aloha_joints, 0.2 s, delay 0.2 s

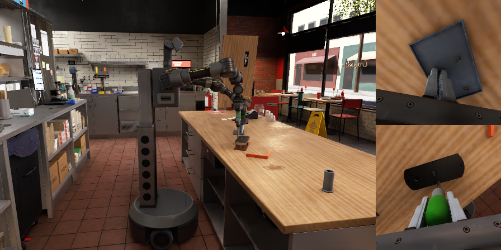R joints 104 18 -112 94 -71 10 10, 552 -154 958, 3 -2 -100, -42 -91 0, 35. L joints 87 7 -148 46 -39 34 -171, 668 258 776, 0 -1 -100, -67 74 0, 6. Torso joints 742. Base. Camera 177 -1950 1272, 1 98 -19, 100 -1 0
[1.517, 0.124, -2.579, 0.797, -0.684, 0.592, -2.987, 0.05, 1.823, 0.310, -1.962, 1.646, -1.248, 0.180, 0.181, 0.32, 0.742, 0.000, 0.000, 0.000]

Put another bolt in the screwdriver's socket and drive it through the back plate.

[1.521, 0.126, -2.579, 0.801, -0.684, 0.593, -2.992, 0.19, 1.858, 0.308, -1.970, 1.653, -1.247, 0.211, 0.187, 0.00, 0.741, 0.000, 0.000, 0.000]
